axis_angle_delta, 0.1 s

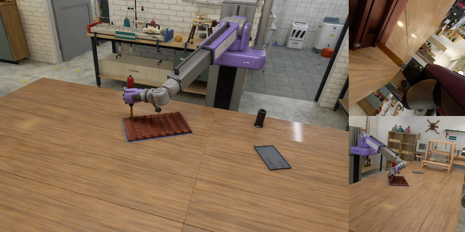R 629 -454 125, -77 -63 -12, 64 -75 -20, 0, tips 36 64 102, 19 32 74, 5 29 74, -8 26 69, -21 28 66. Base. Camera 1623 38 663, -83 -20 -52, -27 96 5

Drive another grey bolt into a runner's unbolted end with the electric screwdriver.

position: 0.0 0.0 -0.2; rotation: -0.36 0.93 0.03 0.8; thumb: -0.2 0.2 -0.1; index: 0.0 -0.1 -0.4; middle: 0.0 0.0 0.0; ring: 0.0 0.0 -0.2; little: 0.2 0.1 -1.4
base: 0.0 0.0 0.0
